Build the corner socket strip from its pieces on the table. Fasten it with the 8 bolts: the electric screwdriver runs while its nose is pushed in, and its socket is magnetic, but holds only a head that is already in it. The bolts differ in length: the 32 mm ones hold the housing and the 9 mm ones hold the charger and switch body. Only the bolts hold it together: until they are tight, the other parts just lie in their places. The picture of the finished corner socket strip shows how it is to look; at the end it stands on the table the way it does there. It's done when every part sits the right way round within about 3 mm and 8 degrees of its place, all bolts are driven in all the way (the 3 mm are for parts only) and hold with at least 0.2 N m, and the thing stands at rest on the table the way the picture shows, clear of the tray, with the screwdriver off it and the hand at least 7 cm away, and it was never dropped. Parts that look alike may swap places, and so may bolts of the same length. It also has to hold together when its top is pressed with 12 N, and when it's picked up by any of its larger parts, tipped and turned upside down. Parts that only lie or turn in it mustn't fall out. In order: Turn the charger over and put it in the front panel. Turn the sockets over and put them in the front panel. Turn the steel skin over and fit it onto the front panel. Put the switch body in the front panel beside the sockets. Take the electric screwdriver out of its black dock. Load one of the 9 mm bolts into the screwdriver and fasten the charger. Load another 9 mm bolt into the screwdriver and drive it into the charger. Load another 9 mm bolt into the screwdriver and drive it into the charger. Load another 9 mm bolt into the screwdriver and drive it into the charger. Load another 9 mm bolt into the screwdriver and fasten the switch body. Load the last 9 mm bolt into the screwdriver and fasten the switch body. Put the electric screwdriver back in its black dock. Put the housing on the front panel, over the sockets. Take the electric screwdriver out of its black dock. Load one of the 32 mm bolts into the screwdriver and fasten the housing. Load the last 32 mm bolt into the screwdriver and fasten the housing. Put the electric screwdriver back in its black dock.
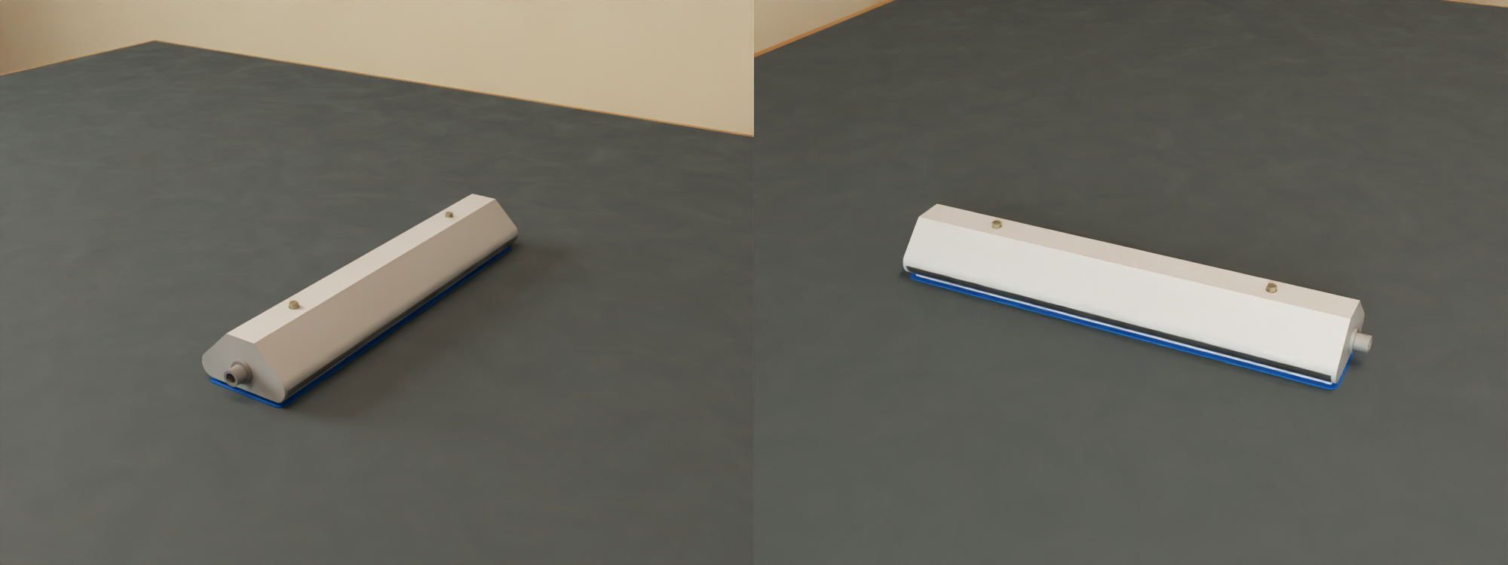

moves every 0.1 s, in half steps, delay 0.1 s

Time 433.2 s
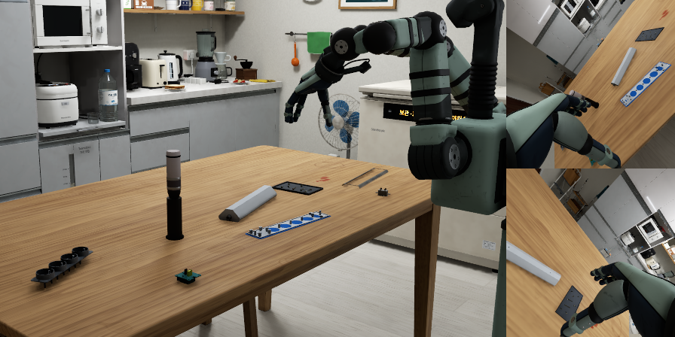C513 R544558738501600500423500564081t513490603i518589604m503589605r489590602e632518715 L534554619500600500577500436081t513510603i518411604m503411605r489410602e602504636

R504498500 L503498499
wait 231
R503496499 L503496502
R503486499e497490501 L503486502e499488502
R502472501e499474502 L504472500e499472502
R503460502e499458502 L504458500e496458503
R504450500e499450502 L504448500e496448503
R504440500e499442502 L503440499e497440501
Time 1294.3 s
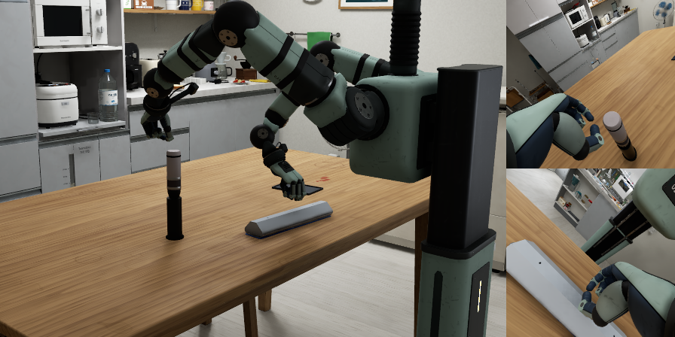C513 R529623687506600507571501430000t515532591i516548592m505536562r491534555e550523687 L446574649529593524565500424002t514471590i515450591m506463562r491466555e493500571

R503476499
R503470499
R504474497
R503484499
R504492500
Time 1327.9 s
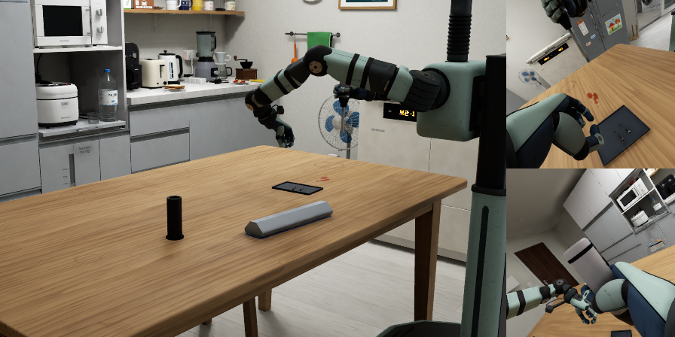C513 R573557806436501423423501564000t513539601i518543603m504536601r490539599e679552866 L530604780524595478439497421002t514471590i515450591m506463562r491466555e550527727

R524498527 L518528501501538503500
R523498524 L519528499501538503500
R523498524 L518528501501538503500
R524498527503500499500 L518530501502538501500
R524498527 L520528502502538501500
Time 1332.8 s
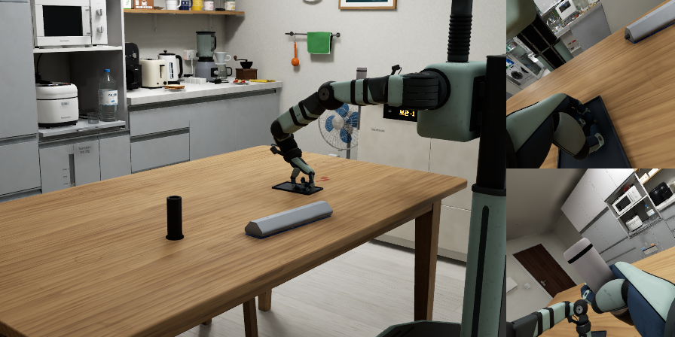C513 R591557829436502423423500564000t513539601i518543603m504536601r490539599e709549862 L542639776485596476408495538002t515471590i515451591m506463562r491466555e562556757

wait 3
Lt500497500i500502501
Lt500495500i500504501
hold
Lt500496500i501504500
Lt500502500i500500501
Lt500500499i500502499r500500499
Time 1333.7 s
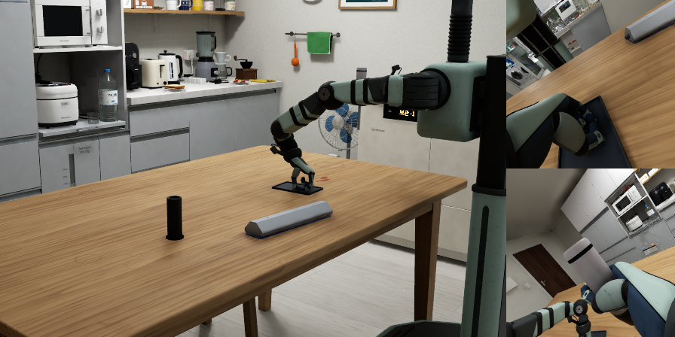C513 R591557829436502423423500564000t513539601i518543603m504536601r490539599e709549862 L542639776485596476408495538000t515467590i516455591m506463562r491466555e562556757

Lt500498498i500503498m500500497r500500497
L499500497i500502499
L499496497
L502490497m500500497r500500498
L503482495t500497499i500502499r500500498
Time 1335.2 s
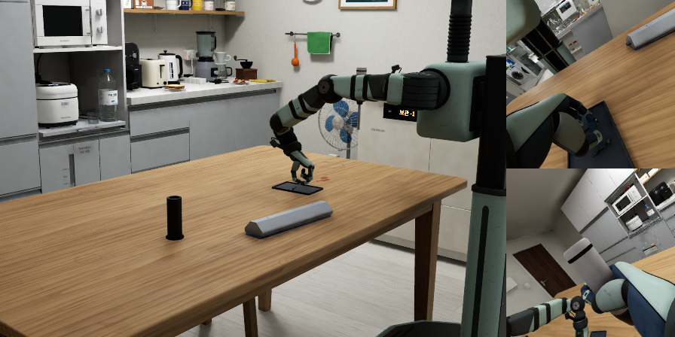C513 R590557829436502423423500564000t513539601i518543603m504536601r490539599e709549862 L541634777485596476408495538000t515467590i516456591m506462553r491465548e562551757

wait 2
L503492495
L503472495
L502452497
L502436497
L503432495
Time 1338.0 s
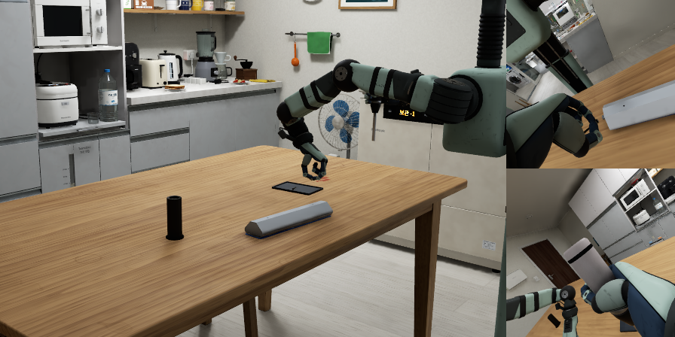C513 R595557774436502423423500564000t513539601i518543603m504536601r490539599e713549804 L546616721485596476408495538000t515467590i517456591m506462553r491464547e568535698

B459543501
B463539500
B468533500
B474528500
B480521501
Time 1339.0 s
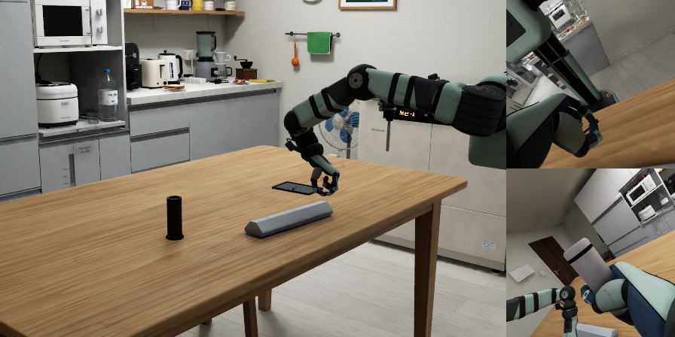C513 R598557730436502423423500564000t513539601i518543603m504536601r490539599e716549765 L549616677485596477407495537000t515467590i517456591m506462553r491464547e571536659

hold
hold
hold
Lt501497499
hold
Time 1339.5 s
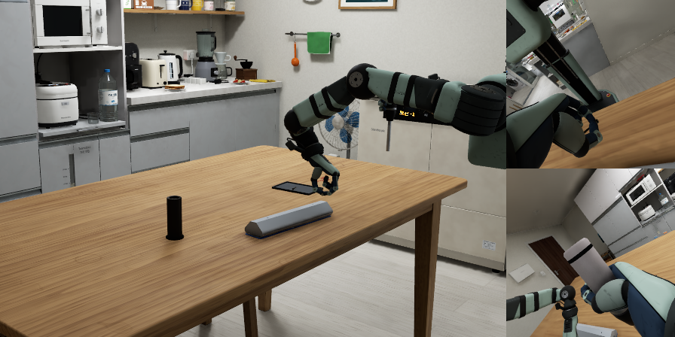C513 R598557731436502423423500564000t513539601i518543603m504536601r490539599e716549765 L549616678485596476407495538000t515467590i517456591m506462553r491464547e571535659

hold
hold
hold
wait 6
R498498492503498499500 L503500499500496500500
R493502484506494497500 L506500506500492500500
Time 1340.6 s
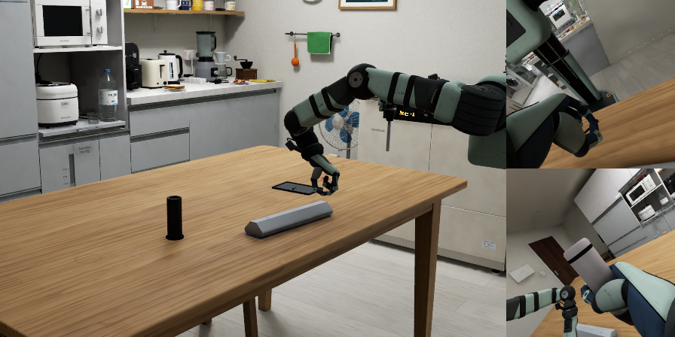C513 R598557731436502423423500564000t513539601i518543603m504536601r490539599e716549765 L549616678485596476407495538000t515467590i517456591m506462553r491464547e571535659

R489510475512488495500 L509502512500486500500
R489518466517480494500 L511502518500478500500
R490524460521474491500 L511504522500474500500
R491528454525472491500 L512504523500470500500
R497532452526472494500 L516506525501470498500
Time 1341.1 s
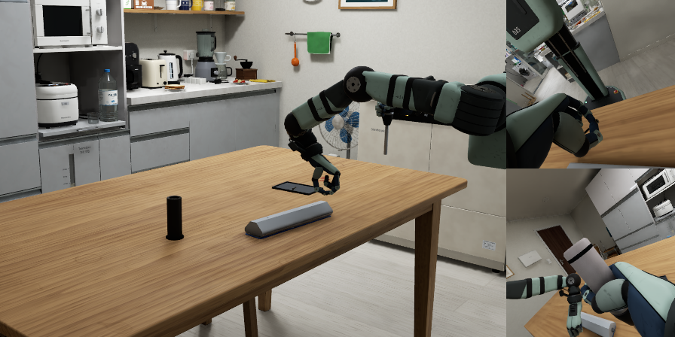C513 R596561725445511417416497555000t513539601i518543603m504536601r490539599e711548767 L551617682488596474403495525000t515467590i517456591m506462553r491464547e569537657

R503534454525472496500 L515506527501468498500
R508536457526472499500 L514506528500468500500
R510538458528472500500 L514504528500468500500
R513540461527470501500 L516506529500470500500
R515540465527470501500 L516506529501468498500
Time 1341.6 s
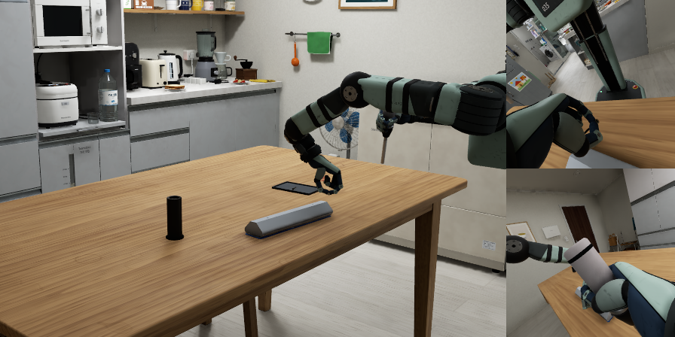C513 R597573713471534411404490527000t513539601i518543603m504536601r490539599e702546768 L555619691498596471400496494000t515467590i517456591m506462553r491464547e567540655

R519540467526472503500 L516508529501468498500
R521540466526472507500 L514506528500468500500
R525544468525472509500 L514504528500468500500
R527546472525472509500 L514504528501468498500
R529546477524472511500e481510501 L515506527501470498500
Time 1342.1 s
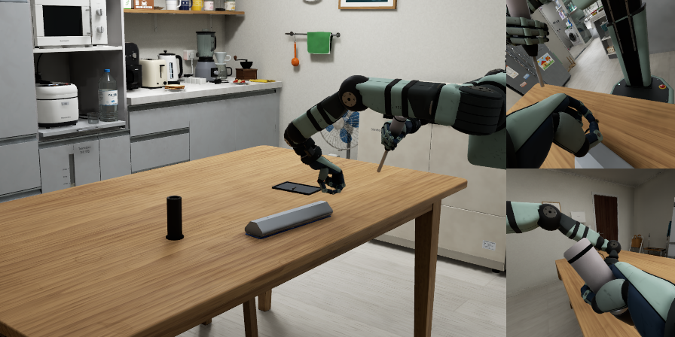C513 R603585704491553416402481498000t513539601i518543603m504536601r490539599e696546769 L558621699507596472406497465000t515467590i517456591m506462553r491464547e566542654

R530546483523470513500 L517504528500470500500
R531546485522470514500 L516504529500468500500
R532548488522472514500 L516506529501468498500
R532548493521472516500 L515506527501468498500
R531550497520472518500 L513506526501468498500
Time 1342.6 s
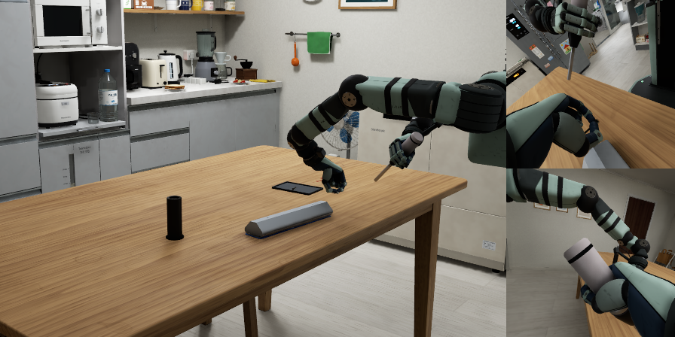C513 R611599701504569427409473469000t513539601i518543603m504536601r490539599e692548769 L562623708516595475420498440000t515467590i517456591m506462553r491464547e566542654

R530550501516472520500 L513506526502468501500
R529550505516470520500 L515506527502468501500
R527550508513470521500 L516506525501470498500
R524550511512472523500 L516506525501470498500
R521552512510472524500 L514508524501468498500
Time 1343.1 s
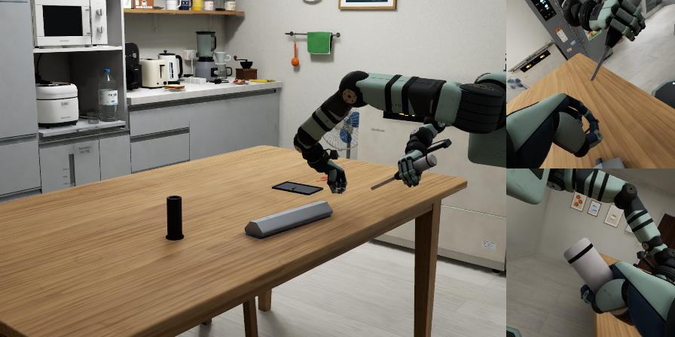C513 R619613702508579440427464442000t513539601i518543603m504536601r490539599e689550769 L566625716523595481440499420000t516467590i517456591m506462553r491464547e566540654

R518552517510472524500 L515508527501468498500
R518552521510472524500 L513512526500468500500
R516552525507472525500 L514514524502468501500
R515552527505472524500e472524493 L513512521503472499500
R515550527502476522500 L511512518501474498500
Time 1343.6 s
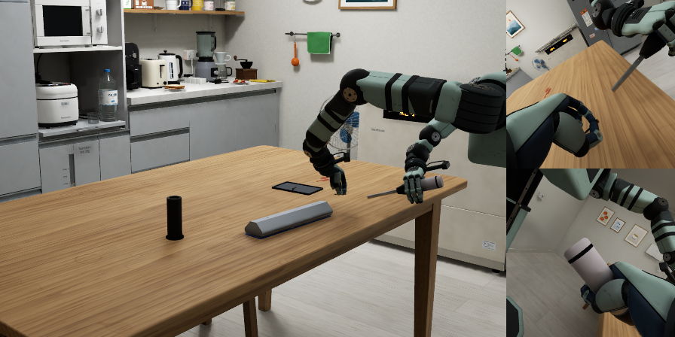C513 R624628708504585447453455424000t513539601i518543603m504536601r490539599e683553768 L569628723529595489467499406000t516467590i517456591m506462553r491464547e567538655

R510546519500482516500 L509516512500480500500
R505542507 L508520507502488501500
R503530499 L506516501
R501512498 L501508498
L502500497500500500500
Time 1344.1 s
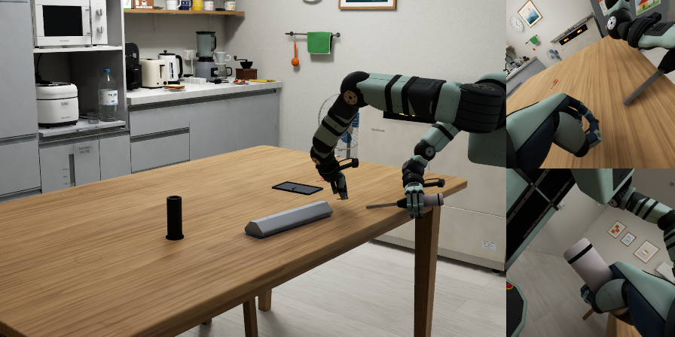C513 R625640712501585447469450419000t513539601i518543603m504536601r490539599e677560766 L571632727530595494481500402000t516467590i517456591m506462553r491464547e568540656

R501498498 L502498497
hold
hold
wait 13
L513502501
L528506504
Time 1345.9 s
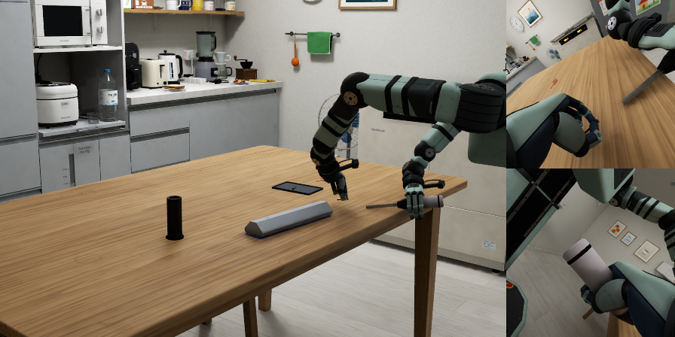C513 R625641712501585448469450419000t513539601i518543603m504536601r490539599e677560766 L572633727531595494481500402000t516467590i517456591m506462553r491464547e568541656

L542512507
L551518508
L544520504
L531518499
L516512495
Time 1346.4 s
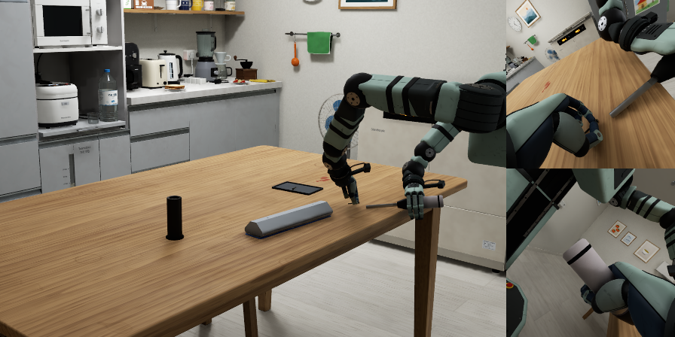C513 R626641712501585448469450419000t513539601i518543603m504536601r490539599e677560766 L581637729531595494481500402000t516467590i517456591m506462553r491464547e570541659

hold
hold
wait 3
L499500497
L498504499
L498504499
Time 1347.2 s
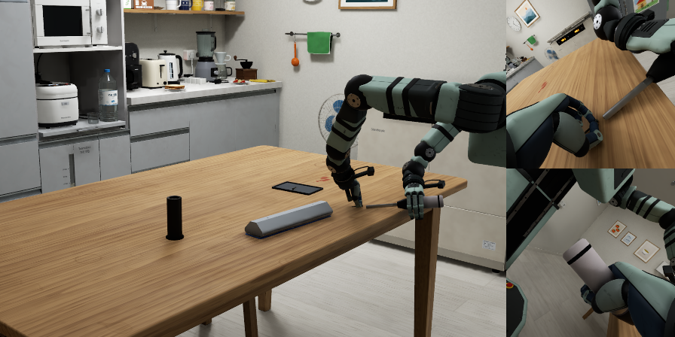C513 R626641712501585448469450419000t513539601i518543603m504536601r490539599e677560766 L583639729531595494481500402000t516467590i517456591m506462553r491464547e571542660

L499504497
hold
hold
hold
hold
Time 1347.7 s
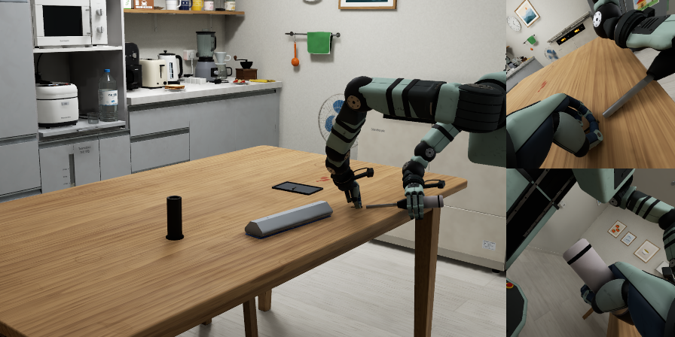C513 R626641712501585448469450419000t513539601i518543603m504536601r490539599e677560766 L583640729531595494481500402000t516467590i517456591m506462553r491464547e571544660

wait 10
R498496499 L501498498
R494496499 L501496498
R488496500 L501494498
R487498502 L501492498500500500500
R487498502
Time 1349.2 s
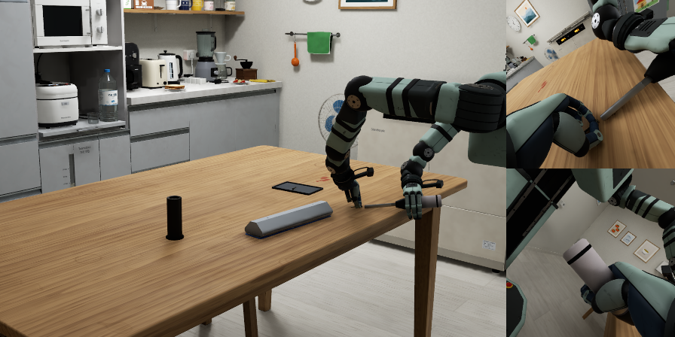C513 R624641712501585448469450419000t513539601i518543603m504536601r490539599e676560765 L583639729530595494481500402000t516467590i517456591m506462553r491464547e571543660

R488498500 L502498497
R488496500
R486496501
R485496503 L505500496i500504497
R487498502t507524486
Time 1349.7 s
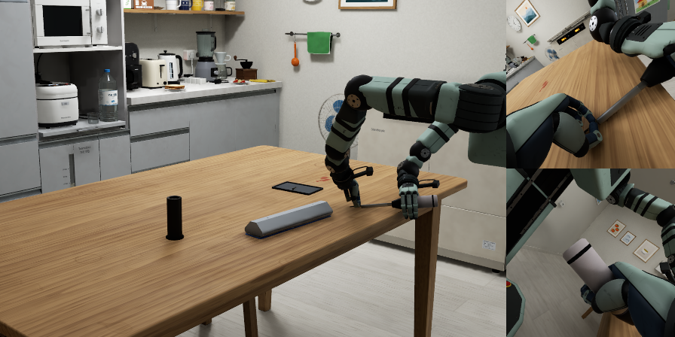C513 R621641713501585448469450419000t513539601i518543603m504536601r490539599e674561765 L582639729530595494481500402000t515467590i516456591m506462553r491464547e571543660

R487496502
hold
R492496502
hold
hold
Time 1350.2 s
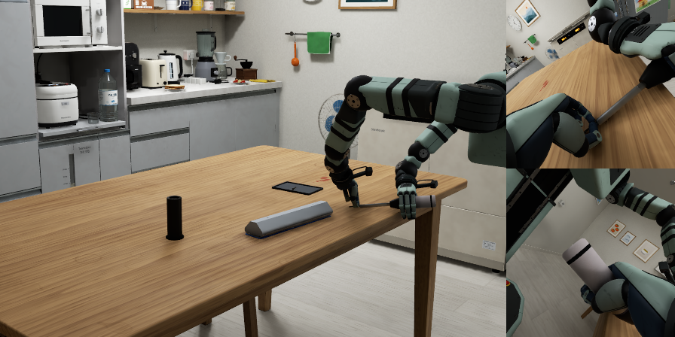C513 R620641713500585448470450419000t513540601i518543603m504536601r490539599e673561764 L582639729530595494482500402000t514466590i516456591m506462553r491464547e571543660

L512500495
hold
hold
Lt500498500i501504498
Lt500499500m500500501
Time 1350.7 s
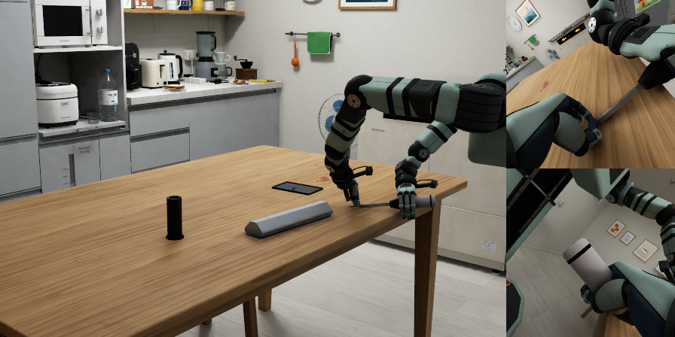C513 R620641713500585448469450419000t513540601i518543603m504536601r490539599e673561764 L582639729530595495482500402000t516464588i516456591m506462553r491464547e571543660

R497496501 Lr500500501
R503494499
R508496498
R511496497 L508504493
R514496496
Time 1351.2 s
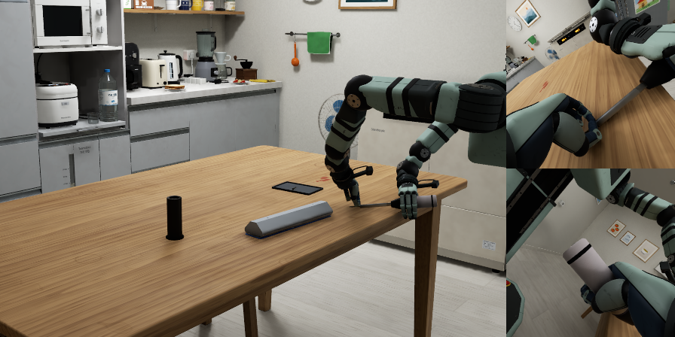C513 R621641713500585448469450419000t513540601i518543603m504536601r490539599e674561765 L582639729530595494481500402000t515465589i516456591m506462554r491464548e571543660

R517496494 L503506495m500501501
R517496494 L502506497i500502499r500501501
R513496493 Lt500501501i500499500m500501504r500502503
Lt499503501i499496501m500500505r500502506
R504498497 Lt499504502i499495501r500502506
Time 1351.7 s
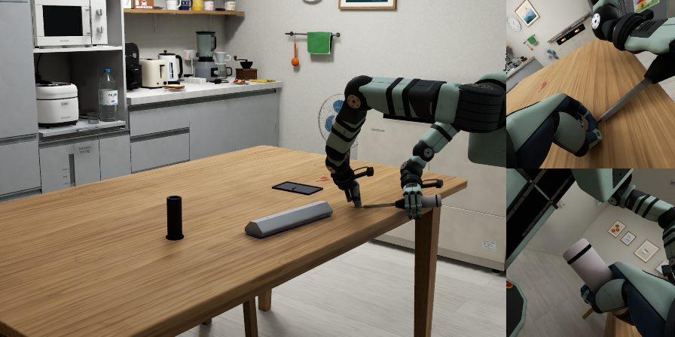C513 R624641712501585448469450419000t513540601i518543603m504536601r490539599e676560765 L583639729531595494481500402000t515465589i516456591m506463556r491465550e571543660

R504498497 Lm499500505r500500505
Lt499505503m499500502r500500502
Lt499505503m500500502
Lt499505503m500500501
Lt499505503
Li500501500m500500501
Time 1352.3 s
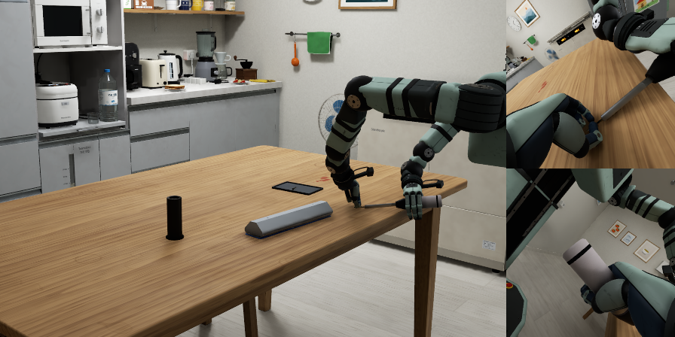C513 R624641712501585448469450419000t513540601i518543603m504536601r490539599e676560765 L583639729530595494481500402000t515467589i515452592m505463561r491466555e571543660

Lt500501500i501504500
Lt500499500i501505500
Li501505500
L502500497t500497499i500501499
Lt500495498i500502498m500500498r500500498
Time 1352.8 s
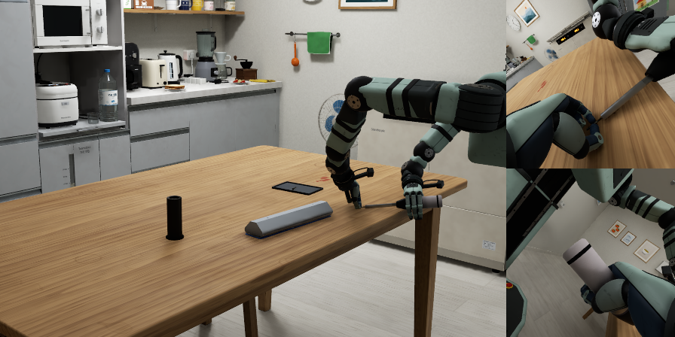C513 R625641712501585448469450419000t513540601i518543603m504536601r490539599e676560765 L583640729530595494481500402000t515470591i516456592m505463562r491466555e571543660

Lm500500497
Li500503499r500500497
L499498497m500500497
Lt501497499m500500497r500500498
Lt501496499i501503498r500500498
